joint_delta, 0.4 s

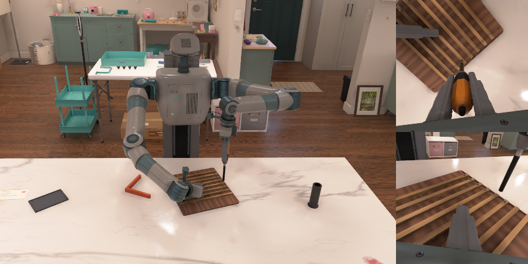R joints 73 7 -84 46 -47 103 -108, 565 41 790, -76 46 -46, 51 86 0, 0. L joints 101 38 -90 114 -79 92 -35, 539 160 928, 0 0 -100, -94 35 0, 27. Torso joints 583. Base. Camera 1933 -155 1775, -88 12 -45, 12 99 3

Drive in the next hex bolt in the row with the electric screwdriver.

R499501498504496495501500 L495491499503495495512490 B500500500
